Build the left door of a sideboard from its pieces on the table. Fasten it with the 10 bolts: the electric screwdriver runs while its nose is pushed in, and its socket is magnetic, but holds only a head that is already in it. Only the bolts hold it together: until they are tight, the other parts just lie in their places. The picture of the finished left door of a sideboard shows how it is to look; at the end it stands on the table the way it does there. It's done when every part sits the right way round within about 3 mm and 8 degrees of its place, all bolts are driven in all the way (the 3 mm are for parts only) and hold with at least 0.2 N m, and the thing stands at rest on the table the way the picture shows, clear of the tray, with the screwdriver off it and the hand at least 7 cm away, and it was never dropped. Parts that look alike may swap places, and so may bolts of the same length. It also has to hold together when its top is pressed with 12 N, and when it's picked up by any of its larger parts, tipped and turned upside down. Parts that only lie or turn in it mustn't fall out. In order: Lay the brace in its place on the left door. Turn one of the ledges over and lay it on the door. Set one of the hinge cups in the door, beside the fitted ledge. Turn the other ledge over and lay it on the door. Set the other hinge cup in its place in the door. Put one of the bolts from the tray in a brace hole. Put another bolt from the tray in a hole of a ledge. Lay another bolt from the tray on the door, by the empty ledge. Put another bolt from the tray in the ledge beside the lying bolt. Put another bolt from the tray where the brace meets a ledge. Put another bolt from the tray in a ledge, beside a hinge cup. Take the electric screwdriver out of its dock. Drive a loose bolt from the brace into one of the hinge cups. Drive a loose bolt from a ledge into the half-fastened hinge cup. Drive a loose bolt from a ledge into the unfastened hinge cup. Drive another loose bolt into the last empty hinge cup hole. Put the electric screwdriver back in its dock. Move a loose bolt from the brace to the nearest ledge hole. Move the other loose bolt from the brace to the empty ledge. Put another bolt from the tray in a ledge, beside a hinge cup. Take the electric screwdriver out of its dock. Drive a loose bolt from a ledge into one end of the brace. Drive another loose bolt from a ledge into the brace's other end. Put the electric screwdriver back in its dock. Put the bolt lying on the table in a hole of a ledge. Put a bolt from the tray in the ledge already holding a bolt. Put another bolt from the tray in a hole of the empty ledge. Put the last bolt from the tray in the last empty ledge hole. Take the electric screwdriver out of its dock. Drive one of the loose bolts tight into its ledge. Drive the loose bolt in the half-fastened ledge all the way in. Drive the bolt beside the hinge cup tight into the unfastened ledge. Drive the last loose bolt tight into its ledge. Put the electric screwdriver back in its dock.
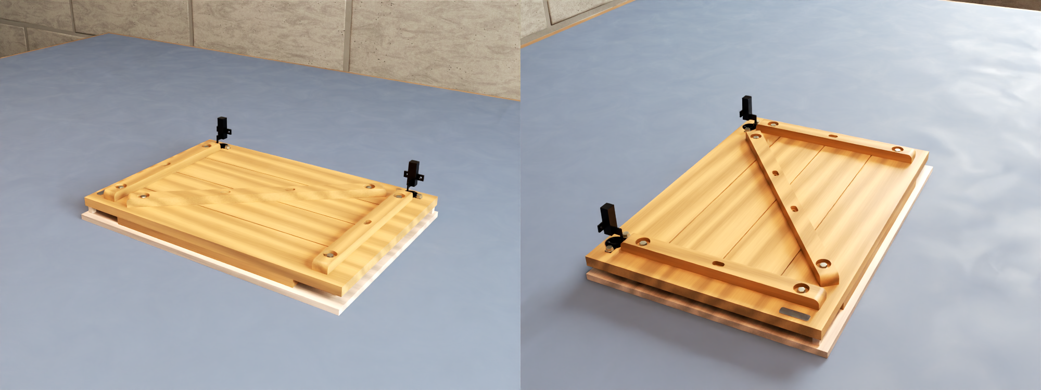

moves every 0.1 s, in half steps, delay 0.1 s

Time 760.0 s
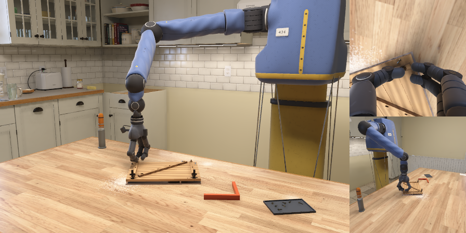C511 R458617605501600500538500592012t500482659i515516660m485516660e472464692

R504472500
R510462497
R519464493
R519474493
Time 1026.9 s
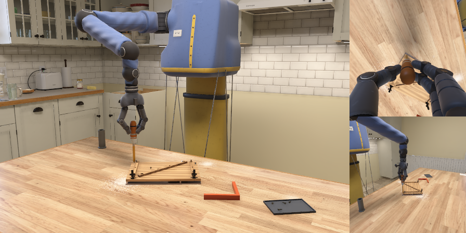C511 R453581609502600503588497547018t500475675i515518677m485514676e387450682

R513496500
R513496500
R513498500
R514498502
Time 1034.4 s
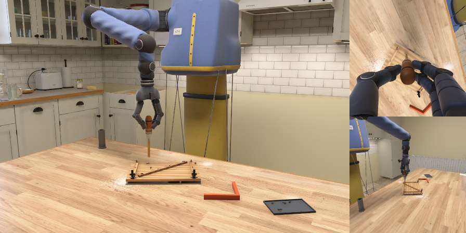C511 R471574603502600503588497547018t500475675i515518677m485514676e399446672

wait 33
Rm500487494
hold
hold
hold
hold
hold
hold
hold
hold
hold
hold
hold
hold
hold
B500502503
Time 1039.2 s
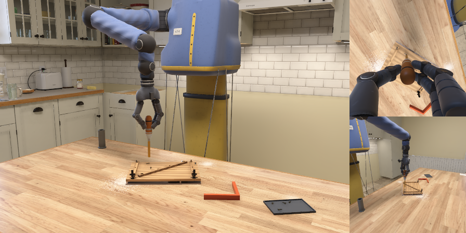C511 R471574603502600503588497547018t500475675i515518677m485514676e399446672

B502507513
B503514528
B504521543
B506527554
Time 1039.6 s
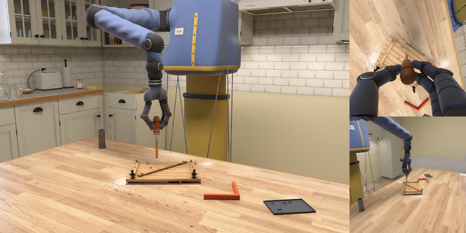C511 R480573598503600503586496551018t500475675i515518677m485514676e407446663

B507532562
B506535568
B506534568
B506532565
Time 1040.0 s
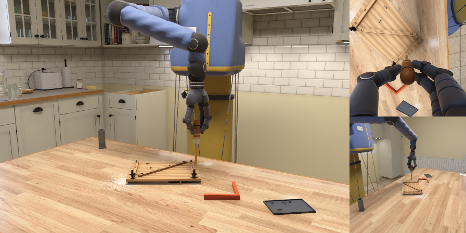C511 R531574579501600504573497568018t500475675i515518677m485514676e439446632

B506529557
B505523546
B503516532
B502509516
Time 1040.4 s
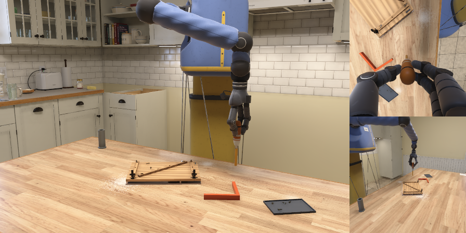C511 R570574573500600504561497579018t500475675i515518677m485514676e473446609

hold
hold
hold
hold
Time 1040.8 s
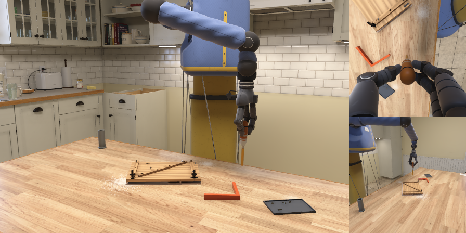C511 R574573573501600503560497580018t500475675i515518677m485514676e480446605

hold
hold
hold
hold
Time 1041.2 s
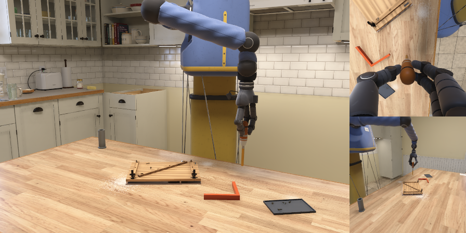C511 R574574572501600504560497580018t500475675i515518677m485514676e480446605

hold
hold
hold
hold
hold
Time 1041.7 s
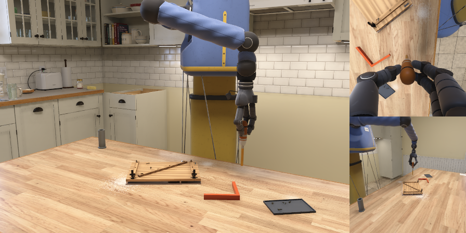C511 R573574572501600503560497580018t500475675i515518677m485514676e480446605

hold
hold
R500496502
R490494504502508498500
R474494505504516494500
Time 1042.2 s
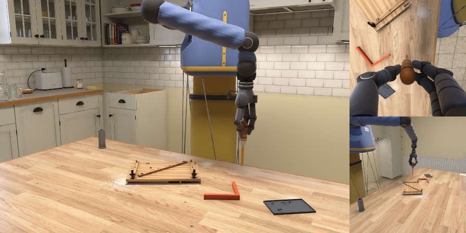C511 R573574573501600503560497580018t500475675i515518677m485514676e480446605

R454494505508526492500
R438494505512534488500
R422496506514542486500
R410496504518550486500
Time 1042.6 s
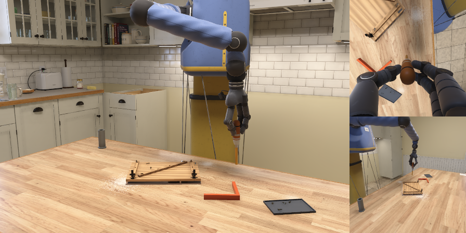C511 R566573573506600507571490569018t500475675i515518677m485514676e465450609

R408498506522550485500e391532549
R408500506524550487500
R410502506526550489500
R406504506528550489500
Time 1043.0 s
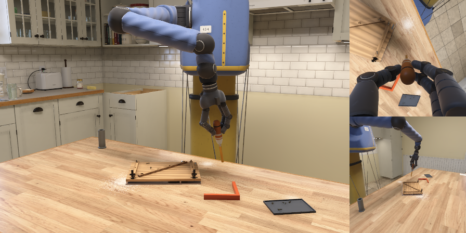C511 R546573574521596516589474537018t500475675i515518677m485514676e440457620

R404504504528548489500e423530554
R404510504530546491500
R404514506534546493500
R406516508536544493500
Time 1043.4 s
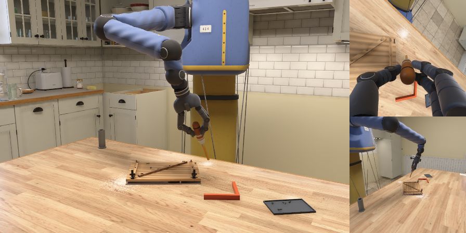C511 R525574576537590525593464494018t500475675i515518677m485514676e422464632

R408512508536544495500
R410514508538542497500e473508523
R412516508542540497500e486492506
R412516508544540499500e498490498
